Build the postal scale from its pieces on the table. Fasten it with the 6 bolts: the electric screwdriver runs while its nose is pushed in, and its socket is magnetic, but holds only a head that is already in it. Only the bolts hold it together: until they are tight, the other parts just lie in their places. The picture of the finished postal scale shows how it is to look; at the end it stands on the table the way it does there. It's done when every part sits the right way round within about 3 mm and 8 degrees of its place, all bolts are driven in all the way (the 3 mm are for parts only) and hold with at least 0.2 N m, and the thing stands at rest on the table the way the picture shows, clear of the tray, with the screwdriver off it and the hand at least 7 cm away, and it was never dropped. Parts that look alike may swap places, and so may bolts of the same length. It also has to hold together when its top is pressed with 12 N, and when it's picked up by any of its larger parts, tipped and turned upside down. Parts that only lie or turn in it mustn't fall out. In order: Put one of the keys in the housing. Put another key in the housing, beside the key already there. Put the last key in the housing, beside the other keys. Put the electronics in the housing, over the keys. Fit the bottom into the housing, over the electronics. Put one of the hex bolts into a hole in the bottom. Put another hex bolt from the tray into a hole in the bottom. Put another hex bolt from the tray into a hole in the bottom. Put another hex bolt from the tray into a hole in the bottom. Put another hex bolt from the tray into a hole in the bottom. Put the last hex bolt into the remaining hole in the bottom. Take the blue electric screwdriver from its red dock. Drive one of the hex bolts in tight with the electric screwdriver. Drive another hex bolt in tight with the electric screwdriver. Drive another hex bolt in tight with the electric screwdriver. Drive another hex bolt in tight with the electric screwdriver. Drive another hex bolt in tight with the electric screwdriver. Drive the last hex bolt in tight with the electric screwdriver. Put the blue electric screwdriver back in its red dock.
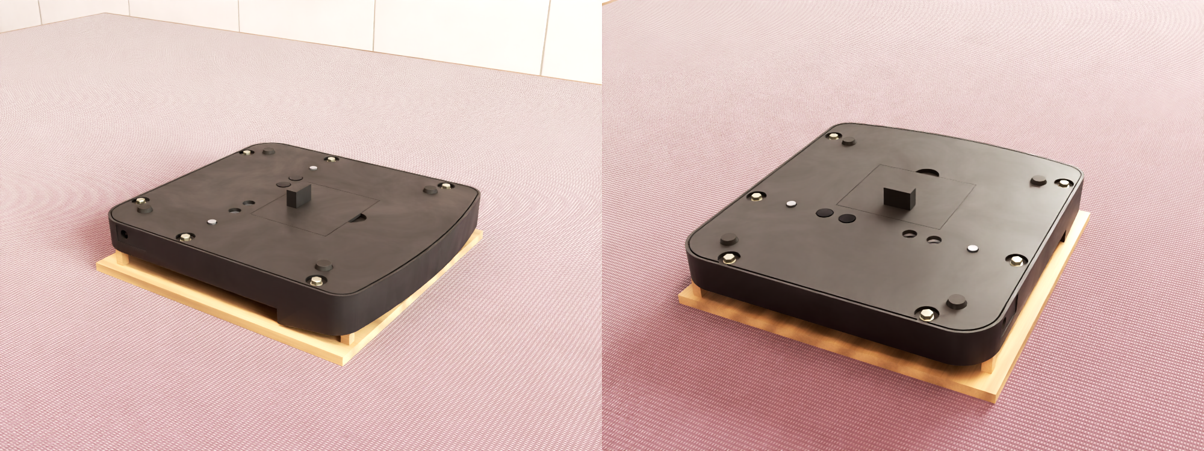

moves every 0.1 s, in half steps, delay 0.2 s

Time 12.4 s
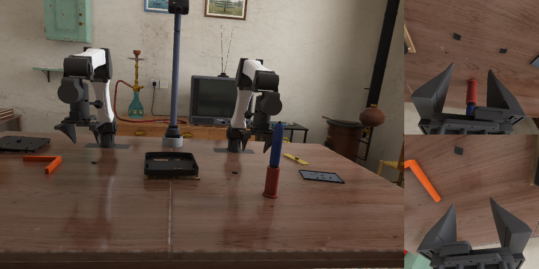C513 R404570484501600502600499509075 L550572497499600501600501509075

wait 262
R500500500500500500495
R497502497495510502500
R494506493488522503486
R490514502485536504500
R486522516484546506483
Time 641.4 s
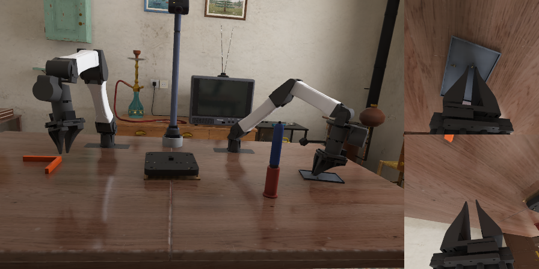C513 R394574464519597483564501577018 L613595510484599505496494600013

hold
hold
hold
hold
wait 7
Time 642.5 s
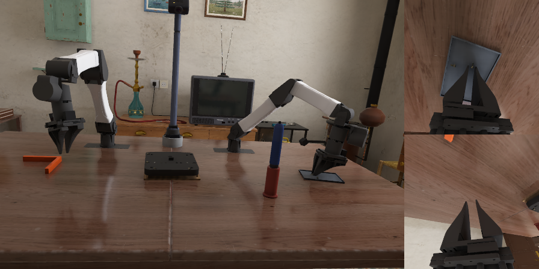C513 R394574464519597483564501577018 L613595510484599506496494600013

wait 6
L499510497
L499502497500500500500
L499496497498500499497
hold
hold
L500496500498500499497
hold
hold
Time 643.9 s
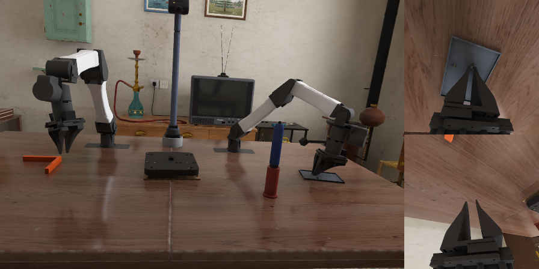C513 R394574464519597483564501577018 L613595510484599505496494600006

L499496497
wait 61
L499488497
L502468496495502496500
L502452490492506492500
L500446480489514486500
L495440463483524479500
L478436440475536472500
L454440421471550467500
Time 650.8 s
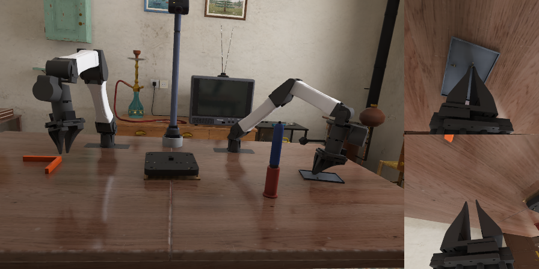C513 R394574464519597483564501577018 L613593509486599504499495600006

L420452414469562467500
L394464414471570467500
L381474419470574469500
L378478424468574468500
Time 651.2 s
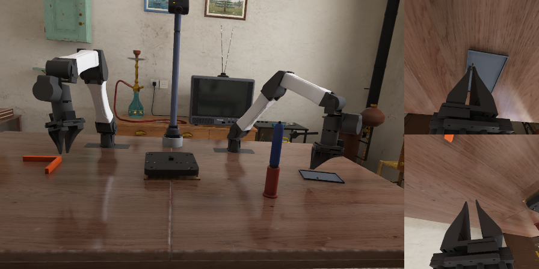C513 R394574464519597483564501577018 L602586499498600494524506597006

L378480435464574469500
L376480445462574468500
L372480454459576469500
L367480459459576469500
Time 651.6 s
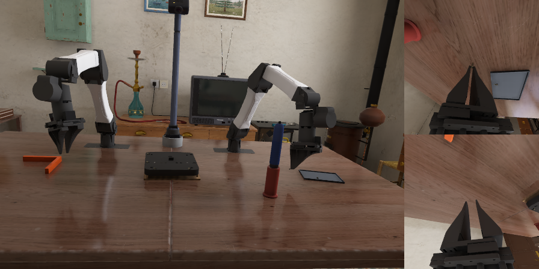C513 R394574464519597483564501577018 L580585491504598481558513581006

L364482462458576471500
L361484463456576472500
L359486464455576473500
L358482466454574475500
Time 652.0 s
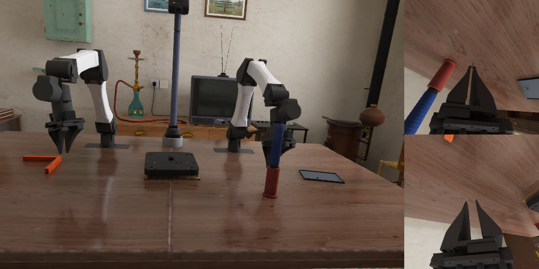C513 R394574464519597483564501577018 L557584488504593464585516551006

L356478469451574478500
L356472474450572480500
L359470483449572482500
L357468492448570484500
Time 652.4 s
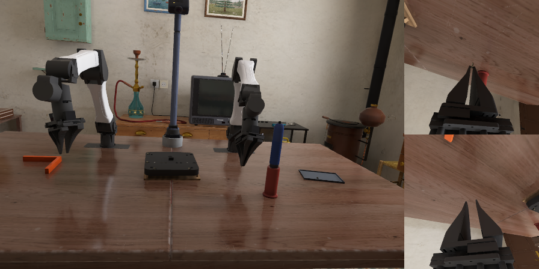C513 R394574464519597483564501577018 L534584487495585448598514513006

L357466502448568488500
L360468515451564492500
L372474527457556494500
L394488532465548495500
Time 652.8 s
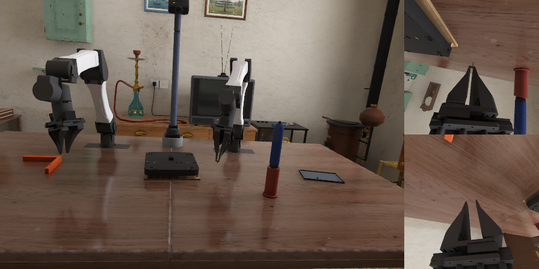C513 R394574464519597483564501577018 L512582490478575437597508476006

L425512532476534496500
L456528526487522494500
L479532517493512495500
L493526506495506496500
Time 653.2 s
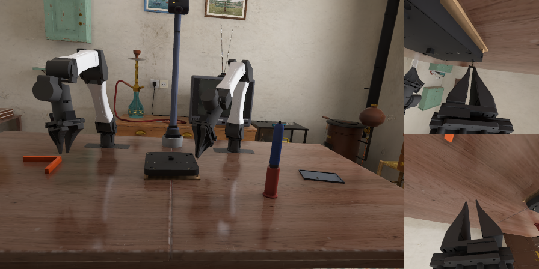C513 R394574464519597483564501577018 L498583496465568436589503455006

L498518499
hold
hold
hold
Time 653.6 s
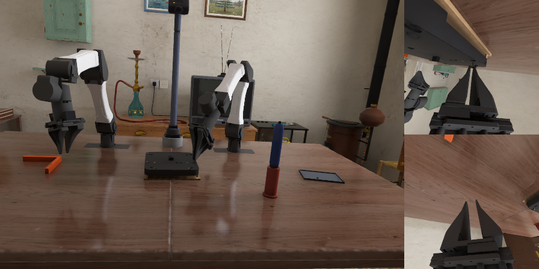C513 R394574464519597483564501577018 L497585497464568436588502453006

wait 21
L501514503502500496500
L502520505505498498500
L501522507508496501500
L498516499507494503500
L494506493505494504500
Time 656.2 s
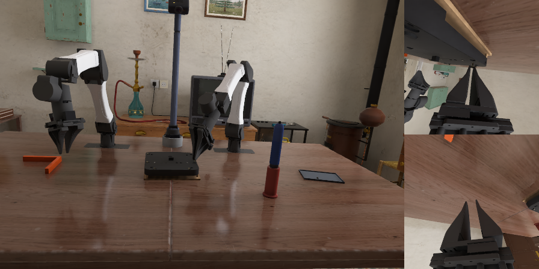C513 R394574464519597483564501577018 L497585497464567435588502453006

L491504490
hold
L492500488
hold
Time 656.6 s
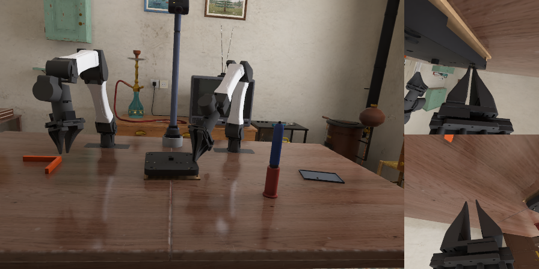C513 R394574464519597483564501577018 L497587497465569436589504455006

L494500489
L495502491500500500500
L499512497503500499500
L504520506505500498500
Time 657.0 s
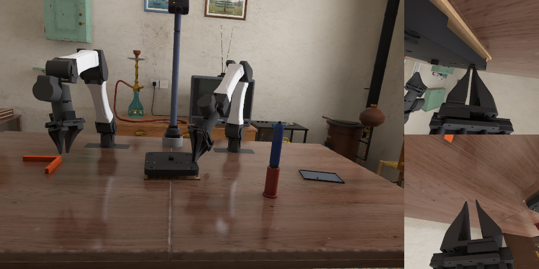C513 R394574464519597483564501577018 L497587497465569437589504455006

L506522507
L503522508
L503522508
hold
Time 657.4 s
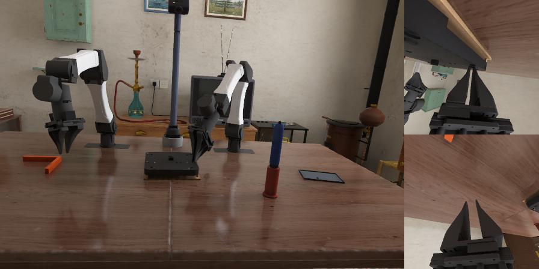C513 R394574464519597483564501577018 L497588497465569437589504455006

hold
hold
hold
hold
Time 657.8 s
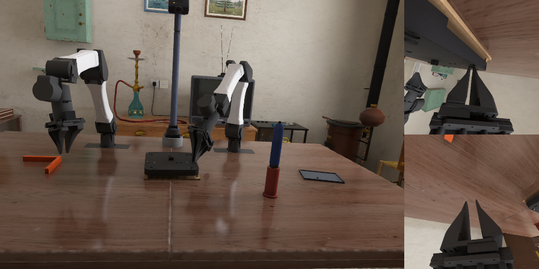C513 R394574464519597483564501577018 L497588497465569437589504455006

hold
hold
hold
hold
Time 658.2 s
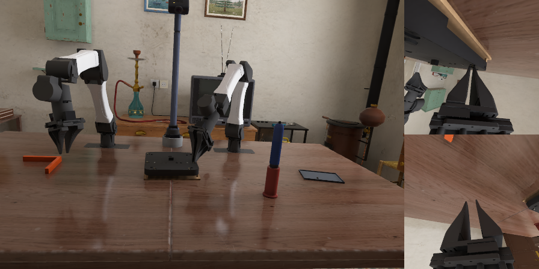C513 R394574464519597483564501577018 L497588497465569437589504455006

hold
hold
hold
hold
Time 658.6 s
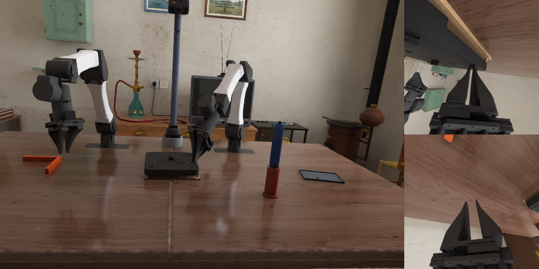C513 R394574464519597483564501577018 L497588497465569437589504455006

hold
hold
hold
hold
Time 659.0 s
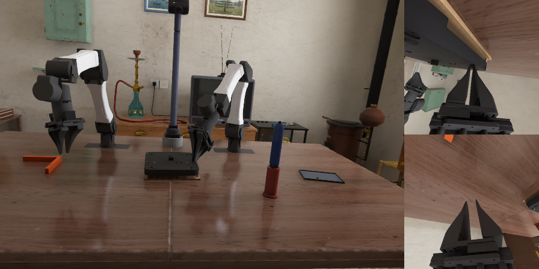C513 R394574464519597483564501577018 L497588497465569437589504455006

hold
hold
hold
L504520506
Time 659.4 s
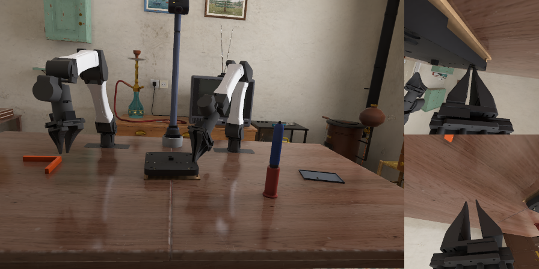C513 R394574464519597483564501577018 L497588497465569437589504455006

L501508503503500499500
L500498500500500500508
L499496497497500501500
hold
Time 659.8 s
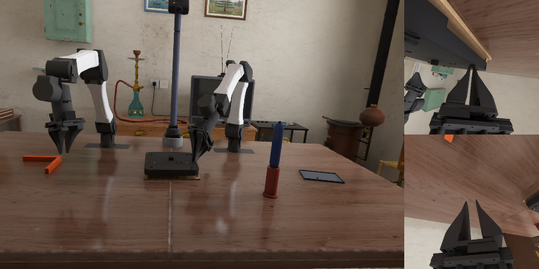C513 R394574464519597483564501577018 L497588497465569437589504455006

hold
L501496498
hold
hold
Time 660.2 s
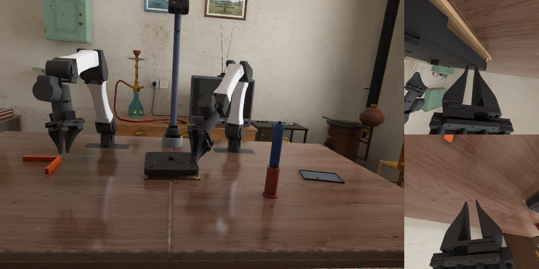C513 R394574464519597483564501577018 L497587497465569436589504455014

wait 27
L501492503500500500500
L504486511503502497500
L511476516504502495500
L521466518507502494500
L534454508506500492500
L548446491504498491500
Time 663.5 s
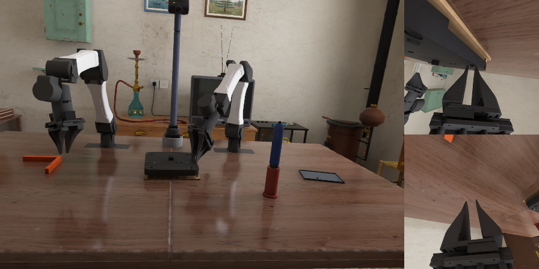C513 R394574464519597483564501577018 L498587498466571438589504455014

L571456472507494488500
L592478460514490482500
L611496457521486481500
L622512456526484481500
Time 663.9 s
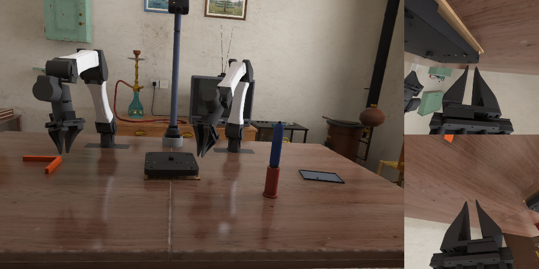C513 R394574464519597483564501577018 L506580495471573437591501459014

L632522464530484482500
L634524474531484483500
L636518479530486487500
L634512483526486490503
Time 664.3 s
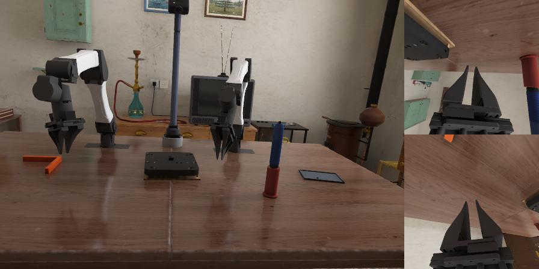C513 R394574464519597483564501577018 L525581486485580442596497471014

L637512491527486492500
L641512499527486494497
L639514507528488497500
L637516517529488500500
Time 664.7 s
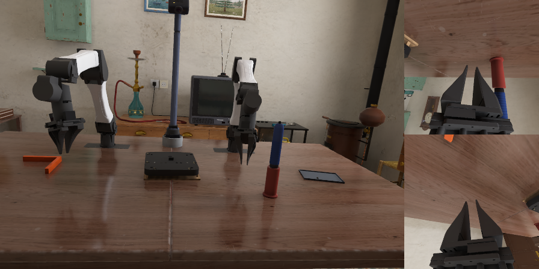C513 R394574464519597483564501577018 L546581482495586449598495481013

L635516525528488501500
L630516531527488503500
L629518540526488505500
L628518546525488507500
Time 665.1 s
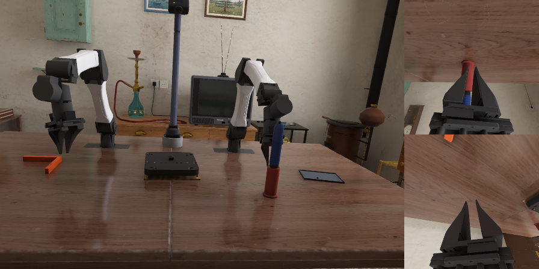C513 R394574464519597483564501577018 L568583482501591458599495491013

L627518554525488509500
L624518561524488511500
L623516563521488512500
L621516562517486512500
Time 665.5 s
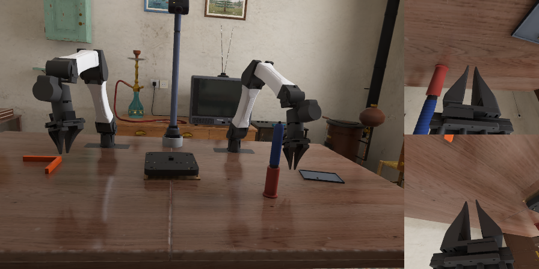C513 R394574464519597483564501577018 L589584488503594467600497501013

L615520555511486509500
L605526549506488507500
L579540544506490507500
L548552541507494510500
